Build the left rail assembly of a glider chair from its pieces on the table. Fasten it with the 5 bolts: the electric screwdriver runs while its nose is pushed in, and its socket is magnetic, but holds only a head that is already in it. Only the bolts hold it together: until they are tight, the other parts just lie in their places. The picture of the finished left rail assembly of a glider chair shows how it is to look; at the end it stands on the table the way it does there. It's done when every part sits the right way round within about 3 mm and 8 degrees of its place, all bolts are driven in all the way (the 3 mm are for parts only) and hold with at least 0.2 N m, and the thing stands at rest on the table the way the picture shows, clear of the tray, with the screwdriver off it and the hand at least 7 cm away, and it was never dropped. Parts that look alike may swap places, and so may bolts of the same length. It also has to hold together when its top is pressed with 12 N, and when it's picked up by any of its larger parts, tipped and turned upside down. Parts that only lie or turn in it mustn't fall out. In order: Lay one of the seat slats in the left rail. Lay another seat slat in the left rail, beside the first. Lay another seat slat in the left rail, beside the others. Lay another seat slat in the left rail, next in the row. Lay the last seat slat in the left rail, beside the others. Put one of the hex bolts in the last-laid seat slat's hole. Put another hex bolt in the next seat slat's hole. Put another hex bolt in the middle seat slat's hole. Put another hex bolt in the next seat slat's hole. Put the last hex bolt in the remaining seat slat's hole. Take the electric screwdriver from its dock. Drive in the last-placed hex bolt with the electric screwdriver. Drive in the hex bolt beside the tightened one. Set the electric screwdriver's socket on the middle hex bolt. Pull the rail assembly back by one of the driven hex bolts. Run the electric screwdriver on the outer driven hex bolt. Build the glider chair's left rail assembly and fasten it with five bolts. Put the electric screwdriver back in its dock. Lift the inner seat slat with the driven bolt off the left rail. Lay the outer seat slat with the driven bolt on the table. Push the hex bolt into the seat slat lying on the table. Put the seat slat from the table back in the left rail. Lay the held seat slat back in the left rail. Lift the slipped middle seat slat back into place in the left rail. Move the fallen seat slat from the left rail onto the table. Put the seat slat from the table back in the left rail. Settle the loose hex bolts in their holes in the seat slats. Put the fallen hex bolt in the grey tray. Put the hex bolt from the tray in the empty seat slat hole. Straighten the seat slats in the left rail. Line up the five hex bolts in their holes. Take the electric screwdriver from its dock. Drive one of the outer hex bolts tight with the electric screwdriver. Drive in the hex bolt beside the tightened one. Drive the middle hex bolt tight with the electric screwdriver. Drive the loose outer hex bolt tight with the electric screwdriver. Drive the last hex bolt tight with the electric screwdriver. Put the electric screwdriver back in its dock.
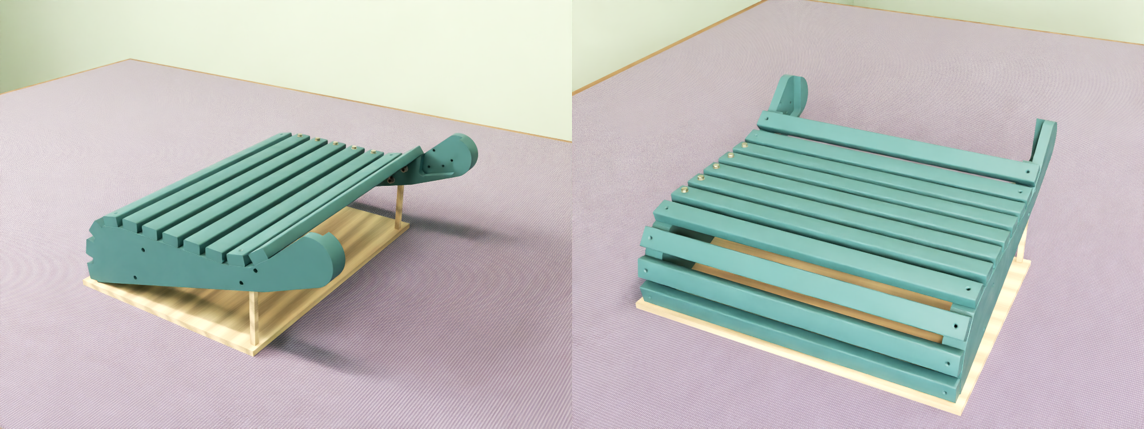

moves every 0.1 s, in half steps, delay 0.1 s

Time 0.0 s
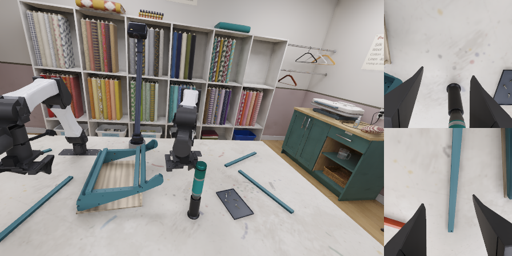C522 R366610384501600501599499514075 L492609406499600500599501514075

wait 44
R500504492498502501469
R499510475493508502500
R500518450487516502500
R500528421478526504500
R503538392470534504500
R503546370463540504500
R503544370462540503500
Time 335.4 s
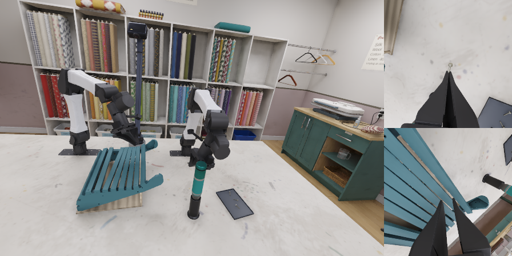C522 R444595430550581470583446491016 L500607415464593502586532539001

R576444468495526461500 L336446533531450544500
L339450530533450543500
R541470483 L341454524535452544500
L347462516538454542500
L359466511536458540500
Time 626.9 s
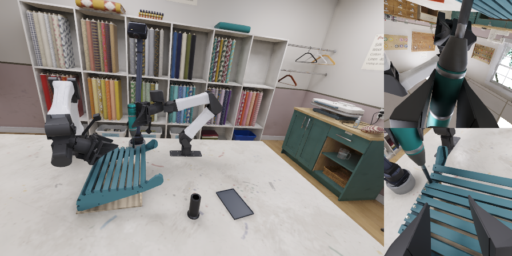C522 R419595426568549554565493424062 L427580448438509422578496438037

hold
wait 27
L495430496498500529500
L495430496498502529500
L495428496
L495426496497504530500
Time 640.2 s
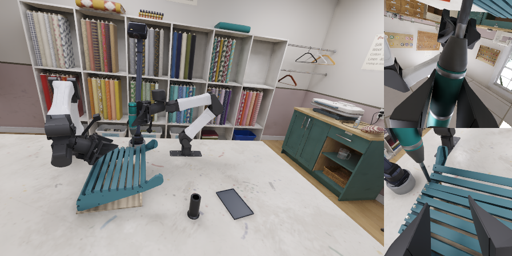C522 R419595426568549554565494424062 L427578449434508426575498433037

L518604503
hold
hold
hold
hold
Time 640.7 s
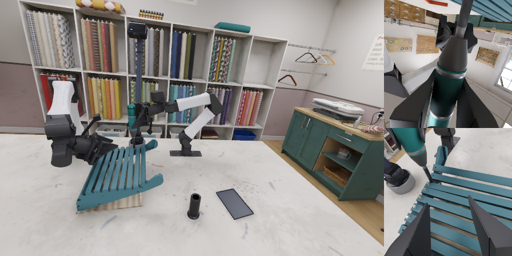C522 R419595426568549554565494424062 L427581448434512426575496433037

hold
hold
hold
hold
hold
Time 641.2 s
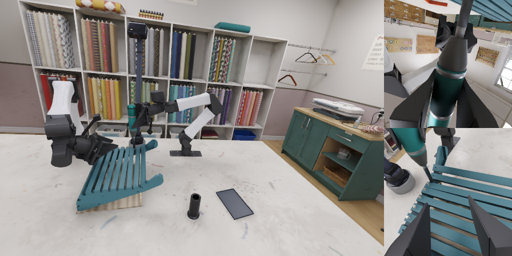C522 R419595426568549554565494424062 L427581448434512425575495434037

hold
hold
hold
hold
hold
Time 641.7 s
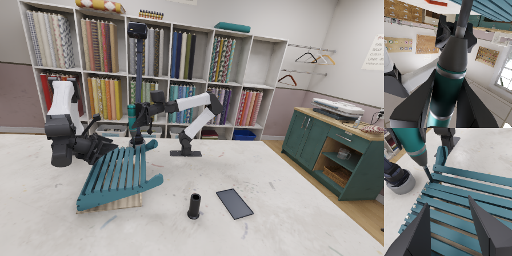C522 R419595426568549554565494424062 L427581448434512425575495434037

hold
hold
hold
hold
hold
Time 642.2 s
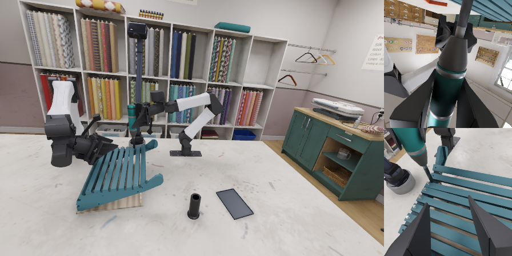C522 R419595426568549554565494424062 L427581448435512425575495434037

hold
hold
hold
hold
hold
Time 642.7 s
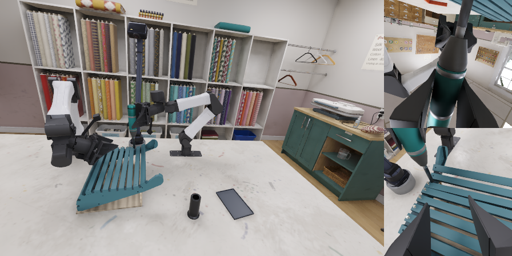C522 R419595426568549554565494424062 L427581448435512425575495434037

hold
hold
hold
hold
hold
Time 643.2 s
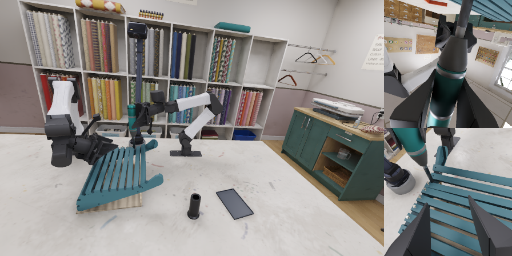C522 R419595426568549554565494424062 L427581448435512425575495434037

hold
hold
hold
hold
hold
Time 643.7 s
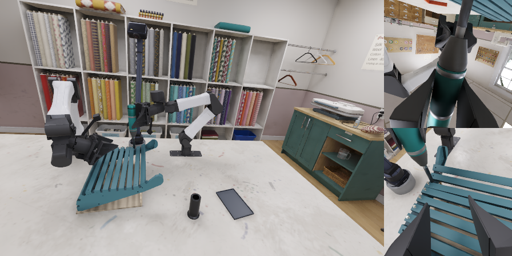C522 R419595426568549554565494424062 L427581448435512425575495434037

hold
hold
hold
hold
hold
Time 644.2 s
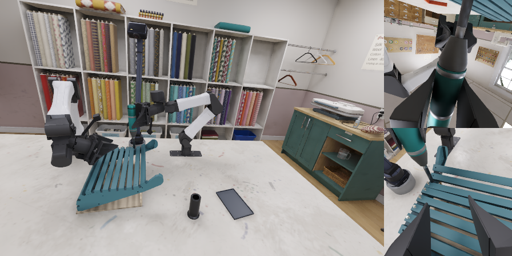C522 R419595426568549554565494424062 L427581448435512425575495434037

hold
hold
hold
hold
hold
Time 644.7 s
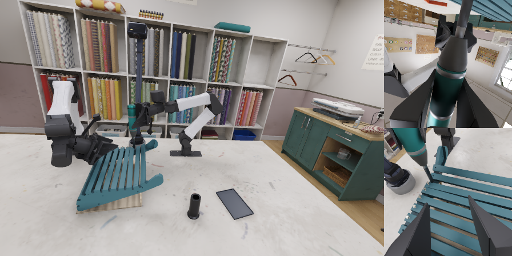C522 R419595426568549554565494424062 L427581448435512425575495434037

hold
hold
hold
hold
hold
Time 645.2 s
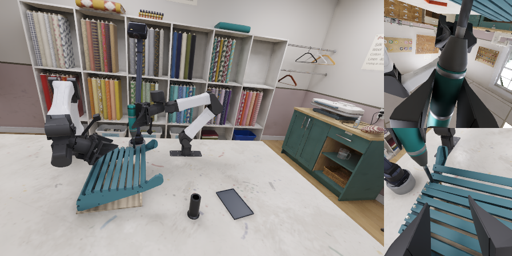C522 R419595426568549554565494424062 L427581448435512425575495434037

hold
hold
hold
hold
hold
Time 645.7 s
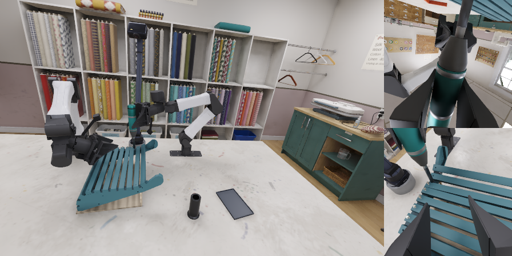C522 R419595426568549554565494424062 L427581448435512425575495434037

hold
hold
hold
hold
hold
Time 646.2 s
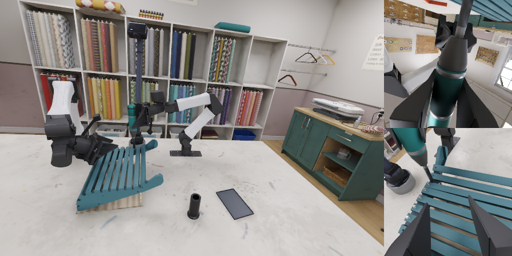C522 R419595426568549554565494424062 L427581448435512425575495434037

hold
hold
hold
hold
hold
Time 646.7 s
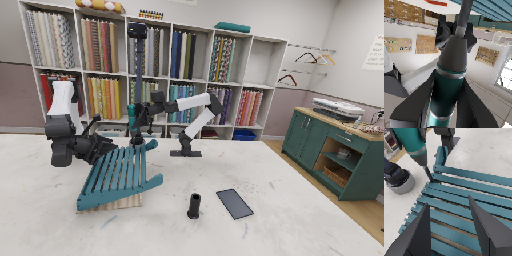C522 R419595426568549554565494424062 L427581448435512425575495434037

hold
hold
hold
hold
hold
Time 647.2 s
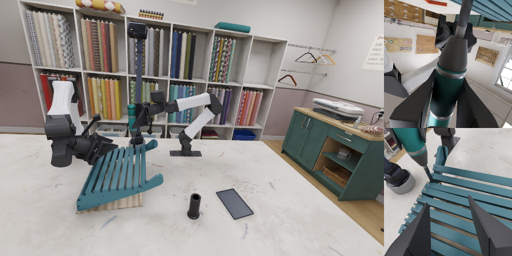C522 R419595426568549554565494424062 L427581448435512425575495434037

hold
hold
hold
hold
hold
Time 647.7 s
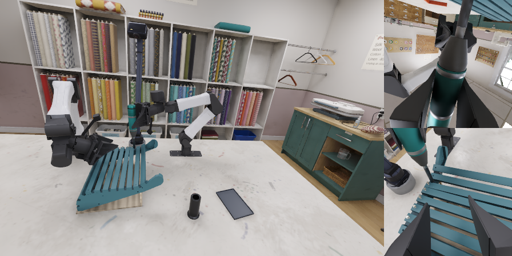C522 R419595426568549554565494424062 L427581448435512425575495434037

hold
hold
hold
hold
hold
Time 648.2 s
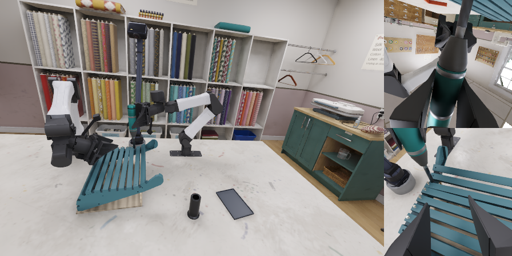C522 R419595426568549554565494424062 L427581448435512425575495434037

hold
hold
hold
hold
L515568506506502473500
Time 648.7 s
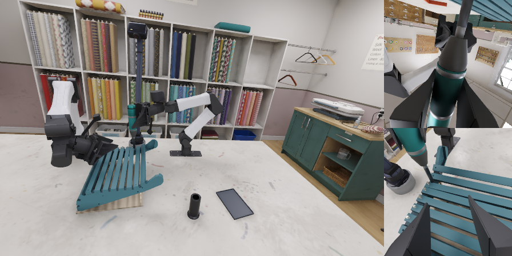C522 R419595426568549554565494424062 L427581448435512425575495434037

L510544503506502481500
L506518502505502491500
L500494500503500503500
L496470501502500513500
L493446502502500521500
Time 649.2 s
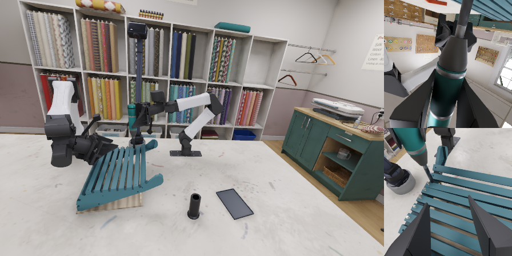C522 R419595426568549554565494424062 L427580448435511425575496434037

L491424502501500532500
L489400501498500541500
L490386499499500548500
L490386499
L490394499496500543500
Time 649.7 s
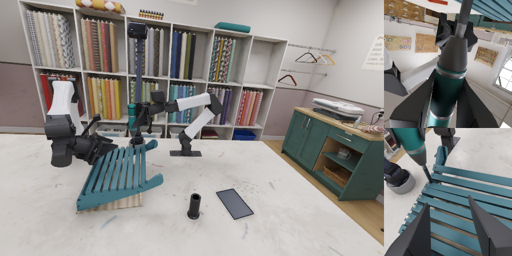C522 R419595426568549554565494424062 L427580448435510425576498434037

L492414500496500534500
L494426500496500528500
L494428500
hold
L494428498
